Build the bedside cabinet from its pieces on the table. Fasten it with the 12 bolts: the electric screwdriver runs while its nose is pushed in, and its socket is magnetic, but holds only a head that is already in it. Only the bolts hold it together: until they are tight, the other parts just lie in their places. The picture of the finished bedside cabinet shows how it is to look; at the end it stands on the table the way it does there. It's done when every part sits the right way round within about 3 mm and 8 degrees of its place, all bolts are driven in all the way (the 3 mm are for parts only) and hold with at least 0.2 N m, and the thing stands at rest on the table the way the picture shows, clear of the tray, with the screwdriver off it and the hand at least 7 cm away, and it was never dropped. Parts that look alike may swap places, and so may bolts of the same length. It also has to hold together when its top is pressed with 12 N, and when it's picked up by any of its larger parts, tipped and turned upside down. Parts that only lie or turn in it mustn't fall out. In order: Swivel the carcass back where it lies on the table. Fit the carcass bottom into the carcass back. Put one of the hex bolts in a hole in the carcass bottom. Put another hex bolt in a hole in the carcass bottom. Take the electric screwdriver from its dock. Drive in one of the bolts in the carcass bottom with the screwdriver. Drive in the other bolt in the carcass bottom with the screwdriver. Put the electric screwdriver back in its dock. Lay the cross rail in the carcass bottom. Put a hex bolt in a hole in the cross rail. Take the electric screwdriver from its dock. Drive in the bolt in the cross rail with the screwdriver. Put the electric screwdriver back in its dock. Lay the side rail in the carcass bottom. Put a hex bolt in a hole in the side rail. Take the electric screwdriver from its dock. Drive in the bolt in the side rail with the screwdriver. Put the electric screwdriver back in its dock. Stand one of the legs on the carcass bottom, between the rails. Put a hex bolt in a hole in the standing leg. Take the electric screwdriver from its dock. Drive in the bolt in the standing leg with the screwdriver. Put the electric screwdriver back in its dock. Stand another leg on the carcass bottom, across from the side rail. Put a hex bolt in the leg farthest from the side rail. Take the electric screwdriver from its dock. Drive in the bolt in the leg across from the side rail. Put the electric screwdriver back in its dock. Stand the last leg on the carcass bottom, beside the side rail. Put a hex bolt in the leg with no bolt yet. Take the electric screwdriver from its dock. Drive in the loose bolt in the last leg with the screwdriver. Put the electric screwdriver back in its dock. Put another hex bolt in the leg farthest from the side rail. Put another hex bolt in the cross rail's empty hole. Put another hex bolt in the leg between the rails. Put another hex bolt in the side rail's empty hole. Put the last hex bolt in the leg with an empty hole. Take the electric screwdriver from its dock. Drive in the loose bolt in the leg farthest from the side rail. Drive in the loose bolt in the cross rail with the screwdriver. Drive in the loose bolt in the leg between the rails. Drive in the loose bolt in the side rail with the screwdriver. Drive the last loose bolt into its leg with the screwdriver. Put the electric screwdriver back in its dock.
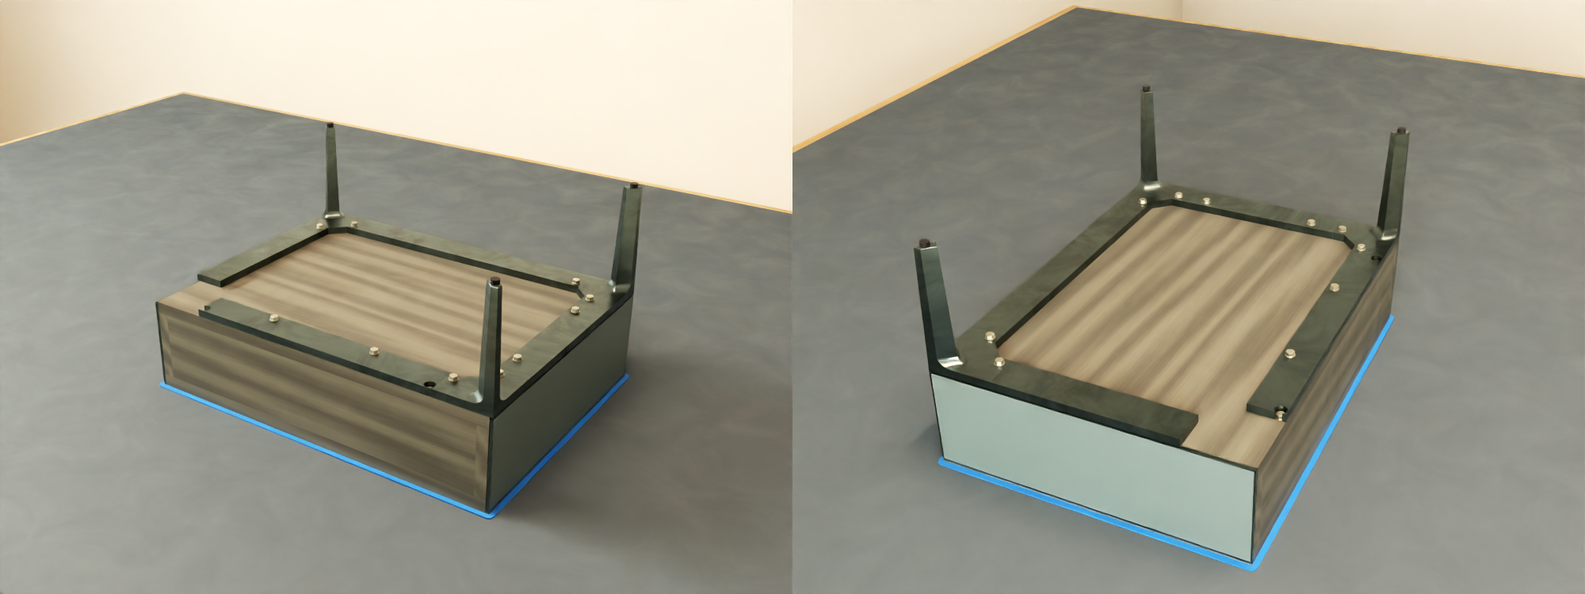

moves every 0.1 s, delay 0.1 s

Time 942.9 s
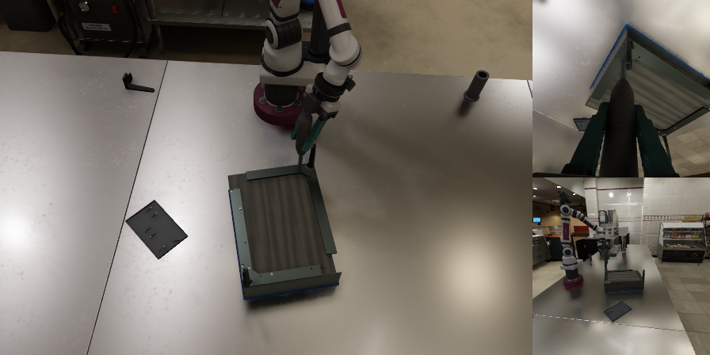C557 R520727419466591475558500419032

R500504501
hold
hold
hold
